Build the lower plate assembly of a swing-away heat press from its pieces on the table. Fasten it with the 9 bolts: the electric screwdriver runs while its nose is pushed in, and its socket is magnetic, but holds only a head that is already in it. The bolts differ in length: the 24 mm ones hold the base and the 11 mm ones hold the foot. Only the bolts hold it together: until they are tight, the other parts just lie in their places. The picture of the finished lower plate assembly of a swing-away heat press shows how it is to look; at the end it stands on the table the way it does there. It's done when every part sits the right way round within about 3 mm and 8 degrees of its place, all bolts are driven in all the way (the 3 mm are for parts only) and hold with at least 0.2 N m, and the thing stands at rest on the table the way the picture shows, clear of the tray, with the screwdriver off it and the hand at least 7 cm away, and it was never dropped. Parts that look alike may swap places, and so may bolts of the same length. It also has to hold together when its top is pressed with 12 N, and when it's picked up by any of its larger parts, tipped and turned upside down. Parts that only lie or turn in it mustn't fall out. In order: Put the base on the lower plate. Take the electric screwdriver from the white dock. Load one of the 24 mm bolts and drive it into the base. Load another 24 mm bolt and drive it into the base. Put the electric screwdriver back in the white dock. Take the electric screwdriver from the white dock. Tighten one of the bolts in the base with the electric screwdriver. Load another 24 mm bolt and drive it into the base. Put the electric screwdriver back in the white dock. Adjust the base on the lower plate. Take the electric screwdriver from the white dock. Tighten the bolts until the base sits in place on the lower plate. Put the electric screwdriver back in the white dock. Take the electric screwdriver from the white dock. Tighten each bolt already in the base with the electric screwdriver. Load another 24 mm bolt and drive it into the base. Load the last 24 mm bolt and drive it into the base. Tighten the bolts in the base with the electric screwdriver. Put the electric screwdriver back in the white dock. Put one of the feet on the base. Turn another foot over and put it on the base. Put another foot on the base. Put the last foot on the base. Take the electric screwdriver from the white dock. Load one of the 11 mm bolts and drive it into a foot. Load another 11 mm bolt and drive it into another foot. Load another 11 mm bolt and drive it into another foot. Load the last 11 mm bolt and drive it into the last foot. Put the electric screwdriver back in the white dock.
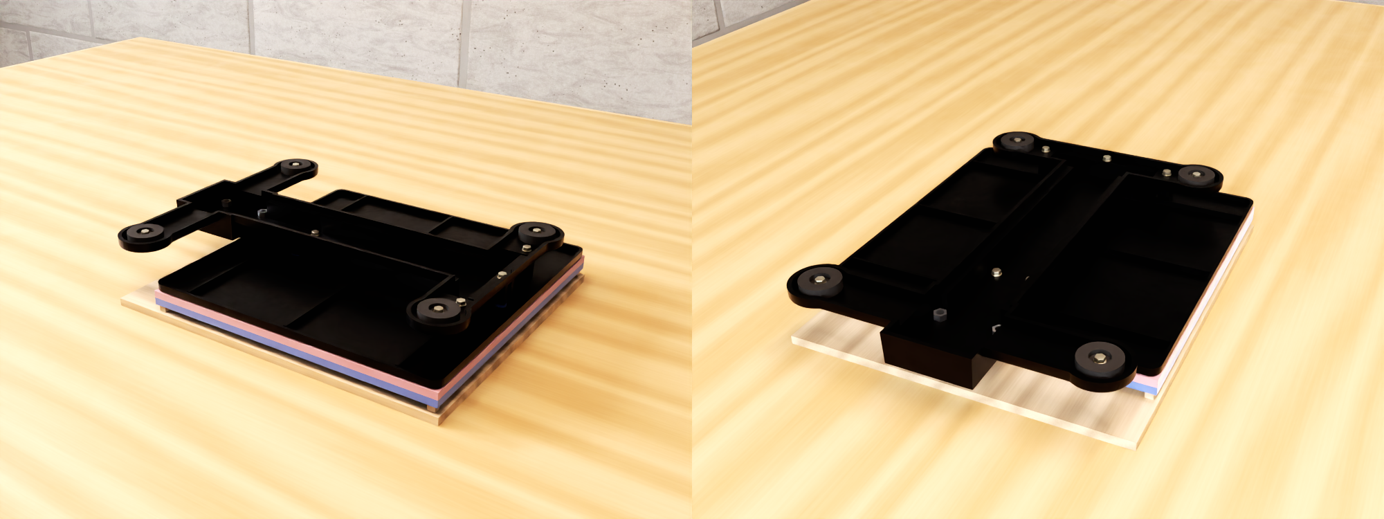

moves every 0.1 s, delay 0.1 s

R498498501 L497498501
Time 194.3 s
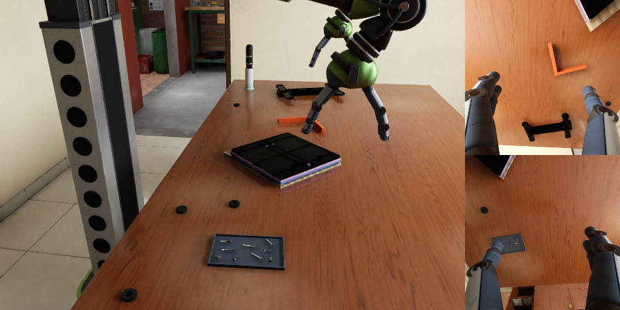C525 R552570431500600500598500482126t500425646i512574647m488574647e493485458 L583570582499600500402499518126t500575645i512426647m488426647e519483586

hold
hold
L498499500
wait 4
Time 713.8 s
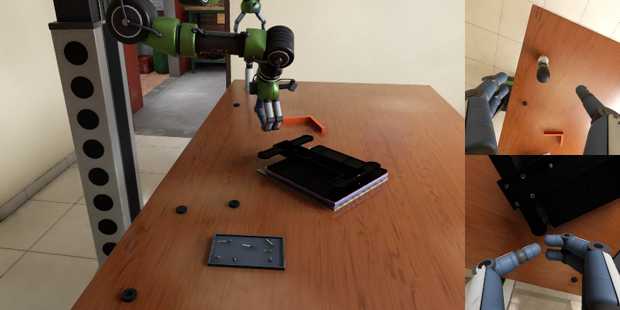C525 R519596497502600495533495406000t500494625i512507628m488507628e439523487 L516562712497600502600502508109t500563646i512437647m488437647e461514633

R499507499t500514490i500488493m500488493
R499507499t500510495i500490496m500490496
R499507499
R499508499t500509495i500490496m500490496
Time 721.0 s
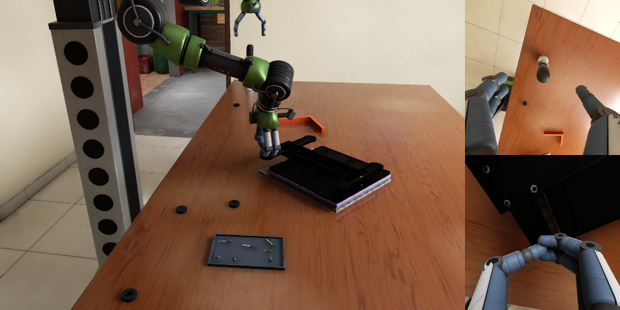C525 R519615497502600495533495406000t500498627i512502630m488501629e446523486 L516562712497600502600502508109t500563646i512437647m488437647e461514633

R500485499t500503498i500497498
R499480499t500498501i500501500m500502501
R499476499t500497502m500503502
R499476499t500500501i500499499m500501500
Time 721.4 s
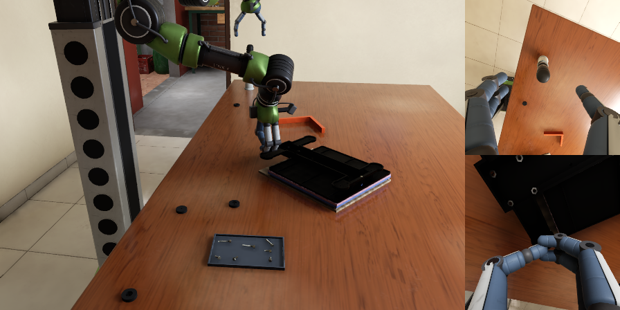C525 R519610497502600495533495406000t500497628i512503630m488502629e443523486 L516562712497600502600502508109t500563646i512437647m488437647e461514633

R499478499t500504497i500496497m500497498
R499483499t500503498i500497498m500498499
R499488499t500501500i500498499m500499500
Rt500501500i500498499m500499500
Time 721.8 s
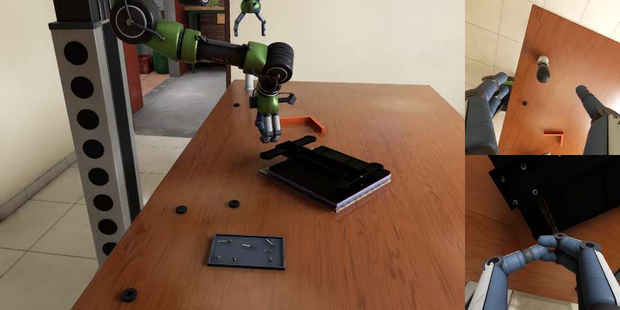C525 R519604497502600495533495406000t500498627i512502630m488501629e441523486 L516562712497600502600502508109t500563646i512437647m488437647e461514633

Rt500501500i500499499m500500501
Rt500498501i500501500m500502501
hold
Ri500499500
Rt500503498i500496498m500498499
hold
Rt500501499i500498498m500499499
Rt500498501i500500499m500501501
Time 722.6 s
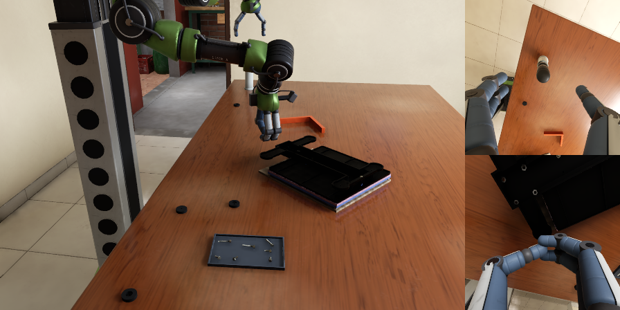C525 R519604497502600495533495406000t500498627i512503630m488501629e441523486 L516562712497600502600502508109t500563646i512437647m488437647e461514633

Rt500499501
Rt500503498i500497498m500498499
Rt500504497i500496498m500497498
Rt500502499i500497499m500498499
Ri500498499m500499500
Rt500501500
Rt500499501i500500499m500501501
Rt500498501i500501500m500502500
Rm500502500
Rt500502499i500497499m500499499
Rt500506496i500494496m500495497
hold
Rt500501500i500499499m500499500
Rt500499501m500501501
hold
Rt500499501i500499500
Rt500501500i500498499m500499499
hold
Rt500499500i500499499m500501500
Rt500498501i500500499
Rt500499500i500499499
Rt500504497i500496497m500497498
Rt500505497i500495497m500496498
Rt500505497i500495497m500495498
Rt500503499i500496498m500498499
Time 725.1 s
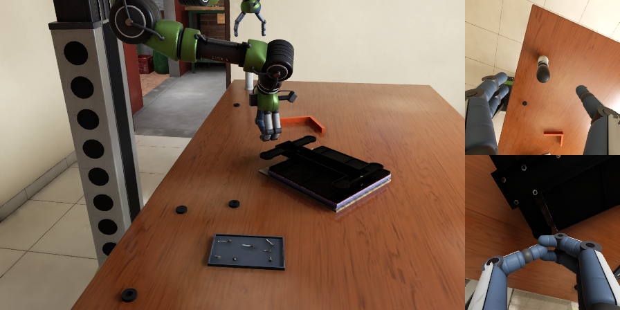C525 R519604497502600495533495406000t500498628i512503630m488502629e441523486 L516562712497600502600502508109t500563646i512437647m488437647e461514633

Rt500500501i500499500m500500499
Rt500498501i500499500m500501500
Rt500498502i500501500m500502501
Rt500499500i500499499m500499500
Rt500503499i500497498m500498499
hold
Rt500502499i500498498m500499499
Rt500497502i500501500m500502501
hold
Rt500500499i500498499m500499500
Rt500503498i500496498m500497498
Rt500504497i500495497m500496497
Rt500503498i500496498m500497498
Rt500502499i500497498m500498499
Rm500498499
hold
Ri500498498
Rt500501499m500499499
Rt500502499m500498499
Rt500503498i500496498m500497498
Rt500504497i500495497
Rt500503498i500496498
hold
Rt500503498
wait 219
R499498499 L499500499t500498500i500501500m500501500
R499496499 L499502499t500491501i500506501m500506501
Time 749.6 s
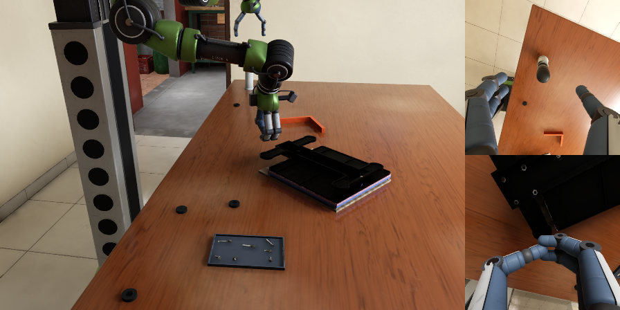C525 R519604497502600495533495406000t500498627i512503630m488502629e441523486 L516562712497600502600502508109t500563646i512437647m488437647e461514633

R499492498 L499504499499500499500t500481502i500514502m500514502
R498487496500502500500 L498507499t500468499i500525501m500525501
R497483490500505500500t500502499i500497498m500498499 L498508499t500472498i500523500m500523500
R494479482500509500500t500503499 L498509499499500499500t500475494i500522497m500522497
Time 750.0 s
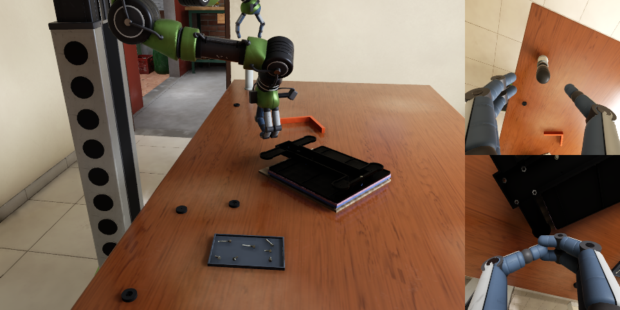C525 R519600496502600495532495405000t500498627i512503630m488502629e440523487 L516564712498600501600502508058t500534646i512459648m488459648e461514633

R491479470500514500500t500502499 L498509499499500498500t500490497i500511498m500511498
R487480459500520500500 L499508499t500509501i500495500m500495500
R484483448500525500500t500501499i500498498m500499499 L499505499t500527503i500481501m500481501
R482485441500529500500t500499501i500499500m500500499 Lt500528502i500479500m500479500
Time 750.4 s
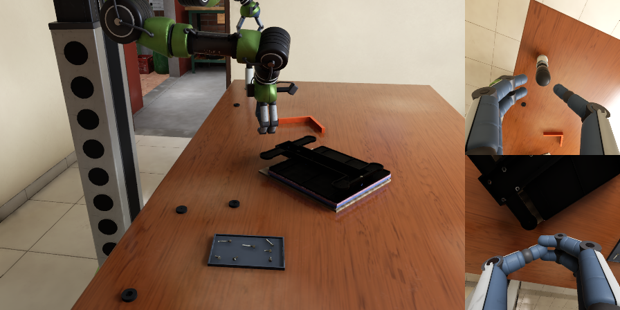C525 R516594485501600495514495401000t500498627i512503630m488502630e435523488 L516567712500600500600500508057t500535646i512461648m488462648e461514633

R481487437499531501500t500492502i500507500m500508501
R481488436499533501500i500505500m500506501
R481488435499533501500t500491502i500508500m500508501
R480488435499533500500t500497501i500502501m500502501
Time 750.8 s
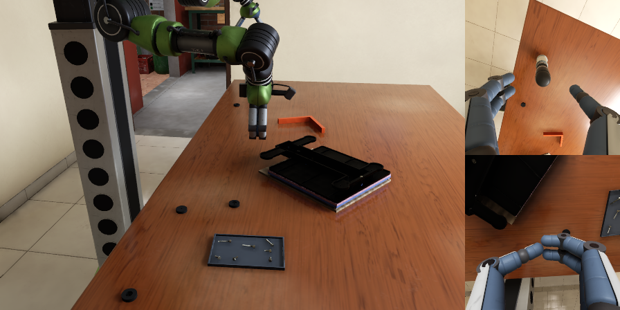C525 R511590466499600496480495402001t500490629i512508630m488508630e433522492 L516567712500600500600500508089t500553646i512448647m488448647e461514633

R480488435499532500500t500496500i500504500m500504500
R481489436499530500500t500499500i500501500m500501500
R483489441499527500500t500497500i500503500m500503500
R484491449499523500500
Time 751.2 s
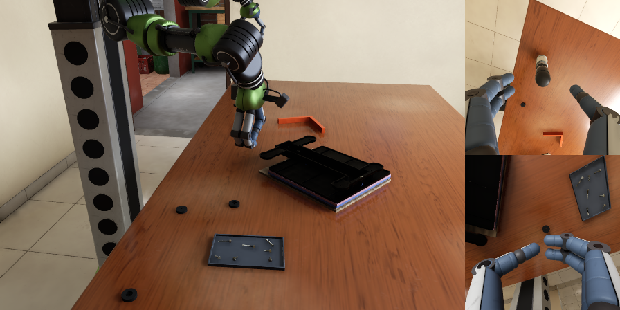C525 R505587447498600496449496414006t500488629i512511630m488511631e436522493 L516567712500600500600500508089t500554646i512447647m488448647e461514633

R487493460499518500500
R490495471499512500500
R494497482499507500500
R497498490499504500500
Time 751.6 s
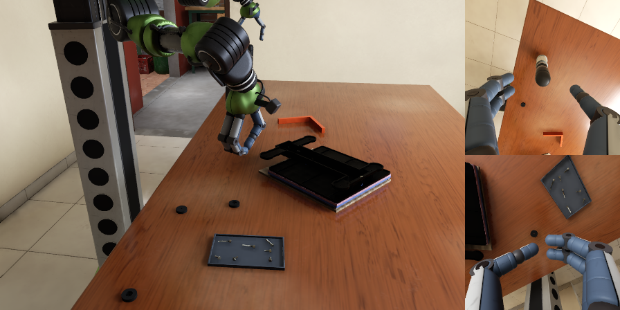C525 R502585436497600496436495423010t500486629i512513631m488513631e439523492 L516567712500600500600500508089t500554646i512447647m488448647e461514633

hold
hold
hold
hold
hold
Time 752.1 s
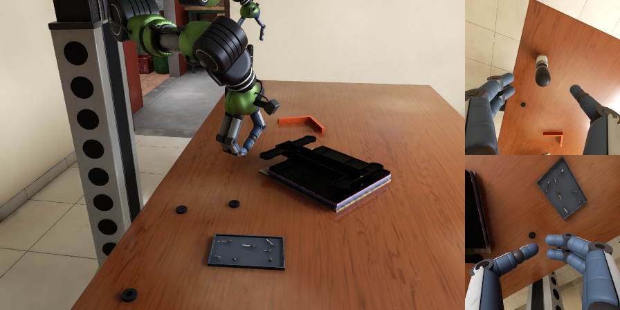C525 R502584435497600496435495424010t500486629i512513631m488513631e439523492 L516567712500600500600500508089t500554646i512447647m488448647e461514633

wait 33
L499500499
L499501499
L500505499500500501500
L501509499500500502500
L501514499t500498500i500501500m500502500
L501520499500500502500t500491500i500507500m500507500
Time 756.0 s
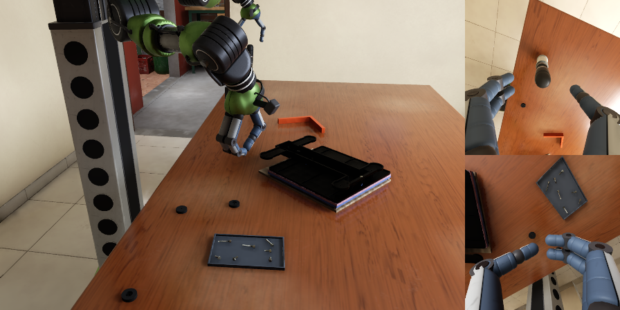C525 R502584435497600496435495424010t500486629i512513631m488513631e439523492 L517569712498600500600502508089t500553646i512447647m488448647e461514634

L500527498t500482499i500514500m500514500
L500531498t500469495i500524498m500524498
L498534498i500521498m500521498
L498535499t500510501i500495500m500495500
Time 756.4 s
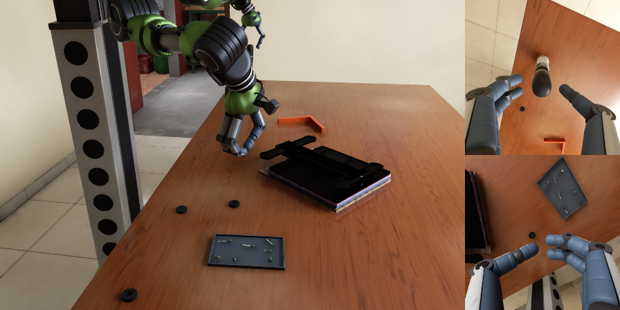C525 R502584435497600496435495424010t500486629i512513631m488513631e439523492 L517579712497600500600503508040t500526642i512468646m488469645e462513634

L498535500t500517503i500490501m500489501
L498532500
L498527500t500503500i500498500m500498500
L498520499t500501500i500499500m500499500
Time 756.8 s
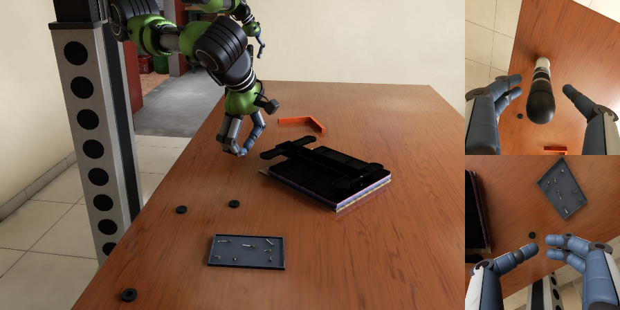C525 R502584435497600496435495424010t500486629i512513631m488513631e439523492 L516588712497600500600503507065t500542645i512459647m488459647e463513635

L498513499
hold
hold
hold
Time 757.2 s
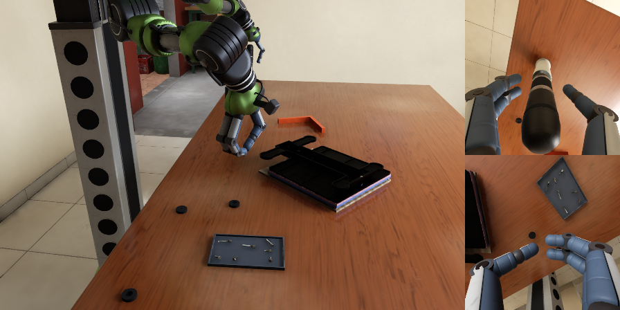C525 R502584435497600496435495424010t500486629i512513631m488513631e439523492 L516593712497600500600503507066t500542645i512459647m488459646e463512637

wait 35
L499501499
L499503499
L499505499
L499506499
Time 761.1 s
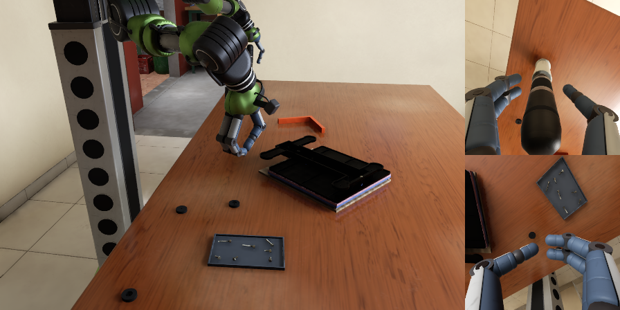C525 R502584435497600496435495424010t500486629i512513631m488513631e439523492 L516594712497600500600503507066t500542645i512459647m488459646e463512637

L499505499
L499504500
L499504500
L499503500
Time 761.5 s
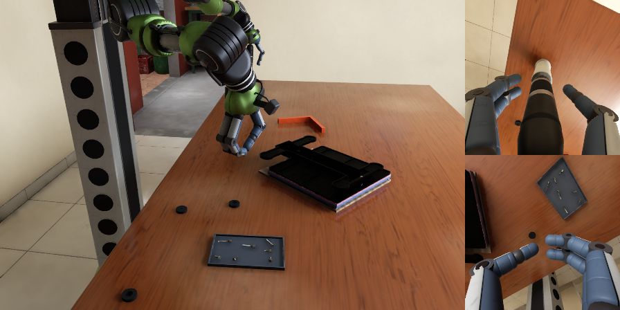C525 R502584435497600496435495424010t500486629i512513631m488513631e439523492 L516595712497600500600503507066t500542645i512459647m488459646e464511638

L499503499
L499503499
L499503499
L499503499
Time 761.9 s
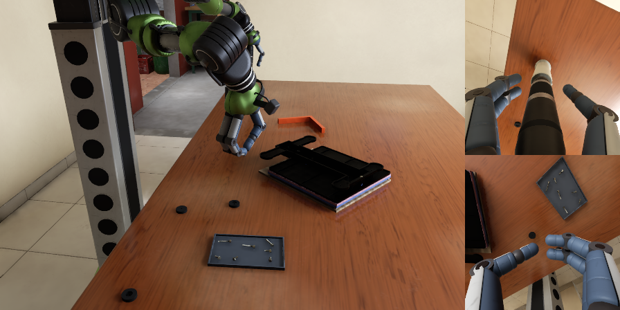C525 R502584435497600496435495424010t500486629i512513631m488513631e439523492 L516596712497600500600503507066t500542645i512459647m488459646e464511638

L499503499
L498504499
L499499499
hold
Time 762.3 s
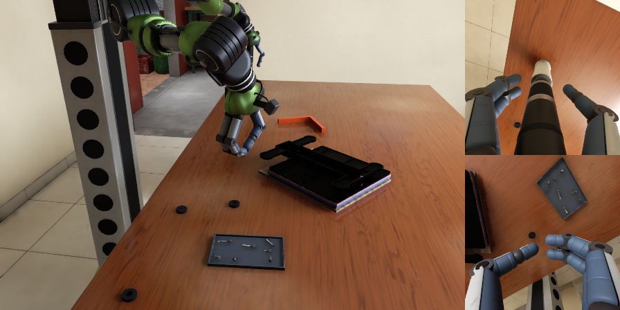C525 R502585435497600496435495424010t500486629i512513631m488513631e439523492 L516597712497600500600503507066t500542645i512459647m488459646e464511638

hold
hold
hold
hold
hold
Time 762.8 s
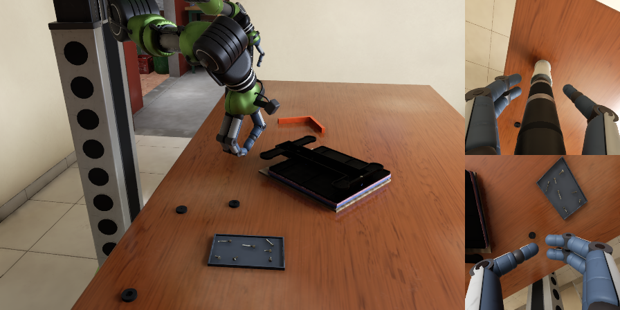C525 R502584435497600496435495424010t500486629i512513631m488513631e439523492 L516597712497600500600503507066t500542645i512459647m488459646e464511638

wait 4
Lt500499500i500501500m500501500
Lt500491500i500509500m500509500
Li500508500m500508500
Lt500495500i500505500m500505500
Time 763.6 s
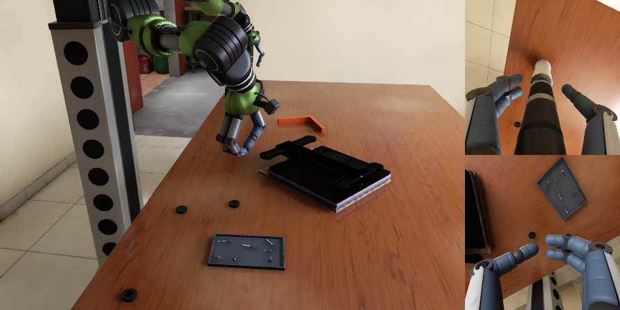C525 R502584435497600496435495424010t500486629i512513631m488513631e439523492 L516597712497600500600503507054t500536646i512465647m488464647e464511638

Lt500495500i500505500m500505500
Lt500495500i500505500m500505500
Lt500495500i500505500m500505500
Lt500495500i500505500m500505500
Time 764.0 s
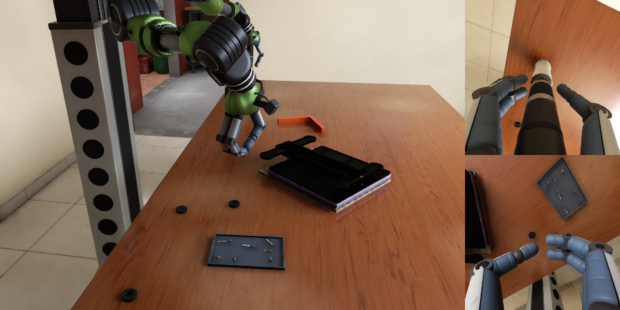C525 R502584435497600496435495424010t500486629i512513631m488513631e439523492 L516597712497600500600503507044t500530646i512470647m488470647e464511638

Lt500495500i500505500m500505500
Lt500495500i500505500m500505500
Lt500495500i500505500m500505500
Lt500495500i500505500m500505500
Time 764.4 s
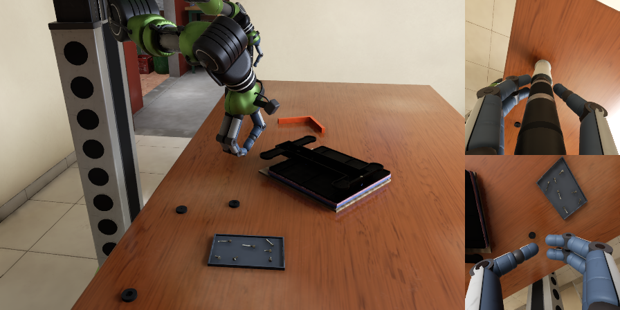C525 R502584435497600496435495424010t500486629i512513631m488513631e439523492 L516597712497600500600503507032t500524646i512475647m488475647e464511638

Lt500495500i500505500m500505500
Lt500495500i500505500m500505500
Lt500500499i500505500m500505500
Lt500492497i500506498m500506498
Lt500479491i500515494m500515494
Lt500468483i500524489m500523489
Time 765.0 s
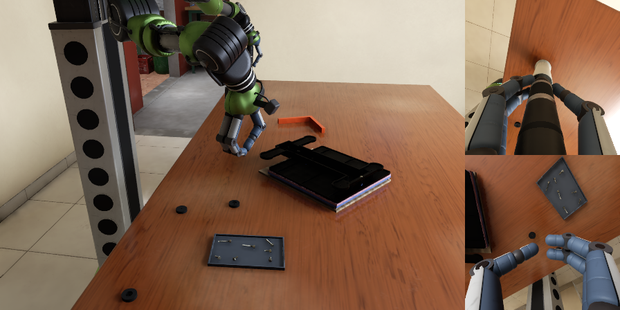C525 R502584435497600496435495424010t500486629i512513631m488513631e439523492 L516597712497600500600503507024t500521645i512480647m488480647e464511638

L499499499t500467482i500525489m500525489
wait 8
L499497499
L499495499
L499492499
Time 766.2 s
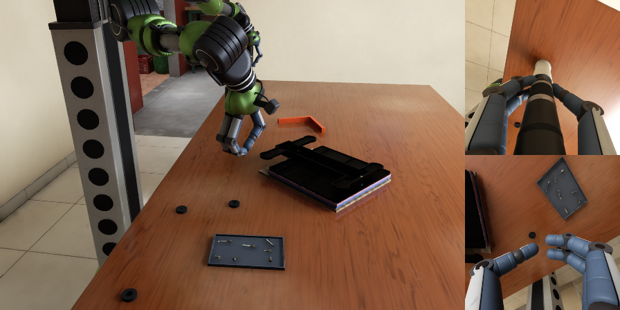C525 R502584436497600496435495424010t500486629i512513631m488513631e439523492 L516597712497600500600503507021t500519644i512482646m488481646e464511638

L499487499
L499480499
L500473500
L500466500
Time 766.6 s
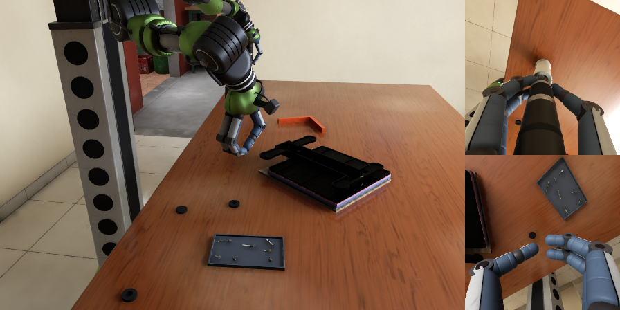C525 R502584436497600496435495424010t500486629i512513631m488513631e439523492 L516592712497600500600503507021t500519644i512482646m488481646e463512636

L500461500
L500456499
L500452499500499501500
L499452499
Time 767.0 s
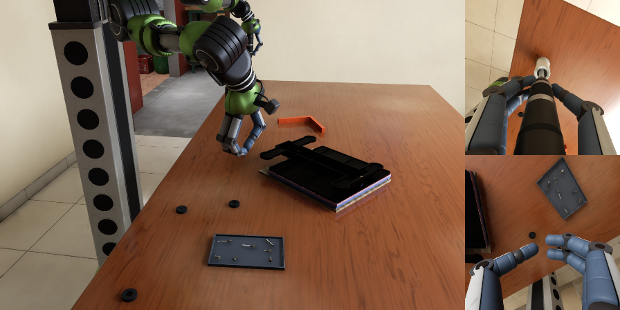C525 R502584436497600496435495424010t500486629i512513631m488513631e439523492 L516580712497600500600503508021t500519644i512482646m488481646e462513634

L499454499
L499462499500500500500
L500471499
L500481499
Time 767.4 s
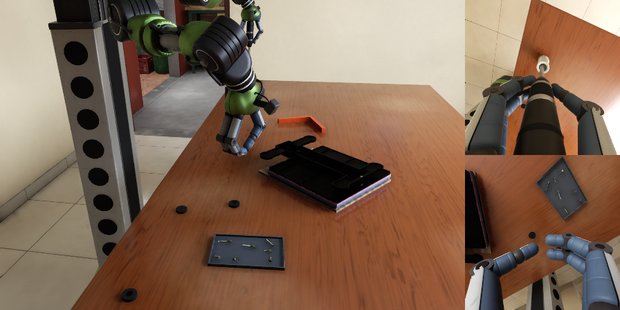C525 R502584436497600496435495424010t500486629i512513631m488513631e439523492 L516568712497600501600503508021t500519644i512482646m488481646e462514633

hold
L499494499
hold
Lt500468483
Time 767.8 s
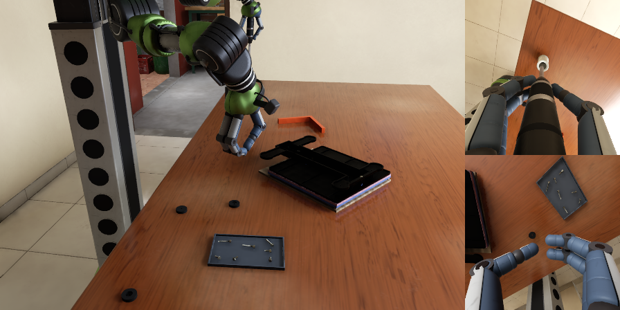C525 R502584436497600496435495424010t500486629i512513631m488513631e439523492 L517566712497600500600503508021t500519645i512482646m488481646e462514634

hold
hold
hold
hold
hold
hold
hold
hold
hold
hold
Lm500525489
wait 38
Lt500469484
hold
hold
hold
hold
hold
hold
hold
hold
hold
hold
hold
hold
hold
hold
hold
hold
Li500525489
hold
hold
hold
hold
hold
hold
hold
hold
hold
hold
hold
Lm500525488
hold
hold
hold
hold
hold
hold
hold
hold
hold
hold
L499498497
L500498493
L501499486502501499500
L502499477503502499500
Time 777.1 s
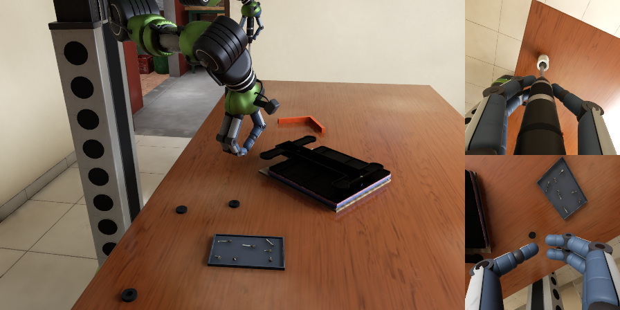C525 R502584436497600496435495424010t500486629i512513631m488513631e439523492 L517566711497600501600503508021t500519645i512482646m488481646e461514632

L503500466503503498500
L505500455504504498500
L507500446504505497500
L508500441504505497500
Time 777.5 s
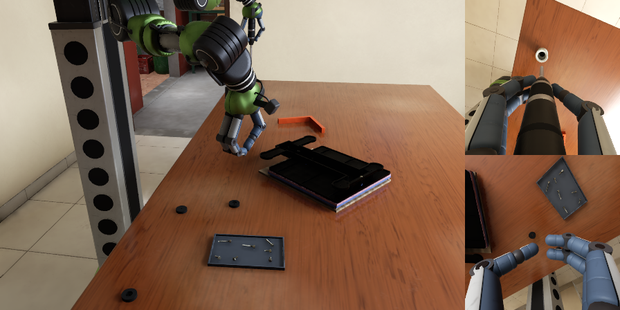C525 R502584436497600496435495424010t500486629i512513631m488513631e439523492 L519566699499600505600501504021t500519645i512482646m488481646e458518622

L508500438503506497500
L508500438502507498500
L508501438501508498500
L508501438501508498500
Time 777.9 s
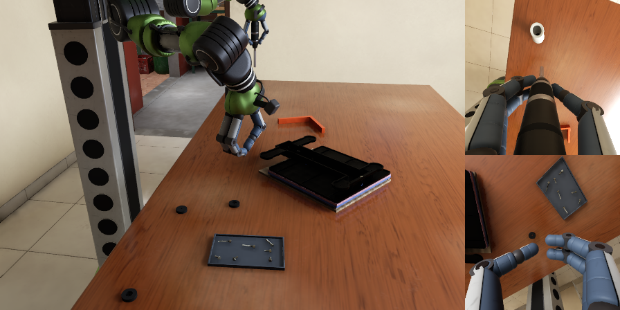C525 R502585435497600496435495424010t500486629i512513631m488513631e439523492 L522567680502600508600498497021t500519645i512482646m488481646e452522608

L508501438500509498500
L508501438500509499500
L508501438499510499500
L509502438499511499500
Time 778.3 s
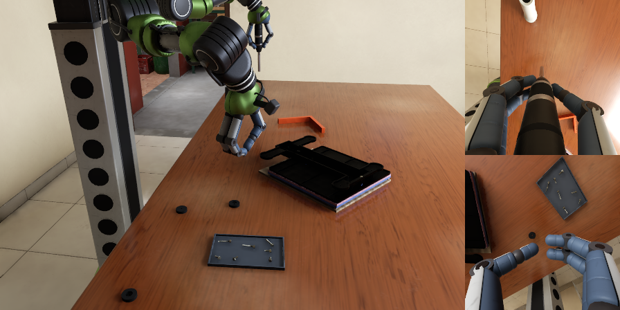C525 R502585435497600496435495424010t500486629i512513631m488513631e439523492 L525567661504600509599497488021t500519645i512482646m488481646e445523598

L509502438499512499500
L509502438499512499500
L508502438499513499500
L508501438499513499500i500524489
